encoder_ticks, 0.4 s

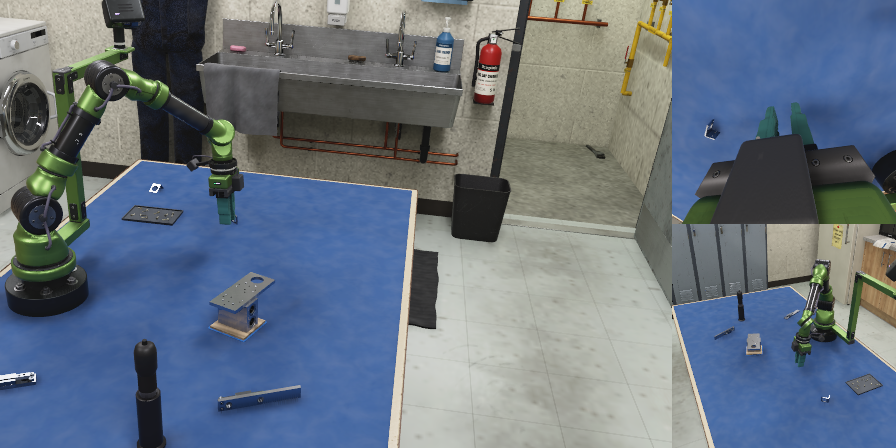R joints -44 28 1 97 -24 62 36, 326 305 103, 8 -4 -100, -5 -100 3, 22. Camera 770 -1210 832, -10 90 -42, 99 14 6
1545,2368,2065,3154,1779,2757,2455,22

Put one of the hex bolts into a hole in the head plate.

1501,2368,2162,3167,1760,2714,2291,22
